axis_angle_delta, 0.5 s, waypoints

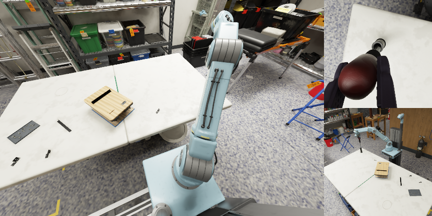R 476 -405 338, -40 -21 -89, -46 89 0, 34. Base. Camera 11 159 675, 59 -21 -78, -34 -94 0

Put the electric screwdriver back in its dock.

position: 0.0 -0.7 -1.0; rotation: 0.01 0.30 0.95 1.9; gripper: 2.6
base: 0.0 0.0 0.0
